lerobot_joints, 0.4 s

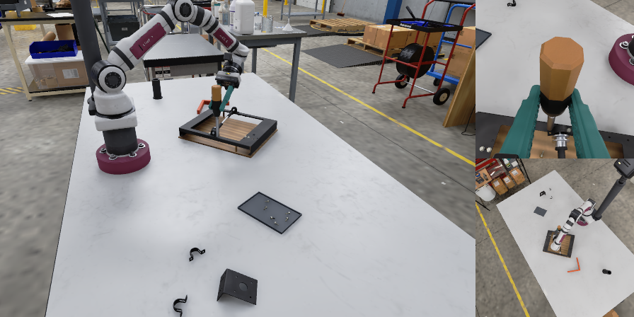R joints -17 50 81 -68 123 -65, 327 -5 160, -55 -61 -57, -74 67 -1, 30. Camera 53 -998 575, 29 81 -52, 94 -33 1
{"j1.pos": -17.3, "j2.pos": 50.1, "j3.pos": 80.6, "j4.pos": -67.6, "j5.pos": 122.9, "j6.pos": -65.2, "grip.pos": 38}

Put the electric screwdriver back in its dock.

{"j1.pos": -17.2, "j2.pos": 45.7, "j3.pos": 79.7, "j4.pos": -72.7, "j5.pos": 130.4, "j6.pos": -72.4, "grip.pos": 0}
